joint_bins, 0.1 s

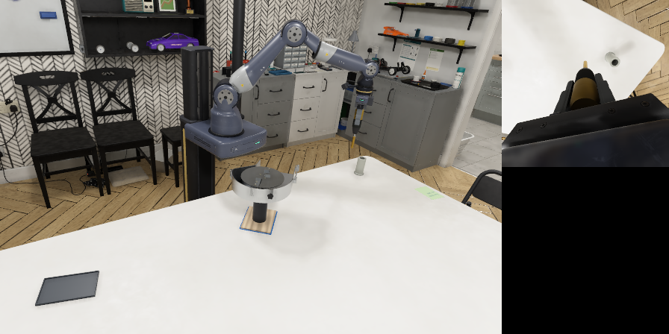R joints -45 50 56 0 75 17, 468 405 299, 0 -1 -100, -47 88 -1, 36. Torso joints 586. Base. Camera 1176 -892 776, -64 61 -46, 67 74 5

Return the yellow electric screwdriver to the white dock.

123 139 112 128 133 133 0 128 128 128 128
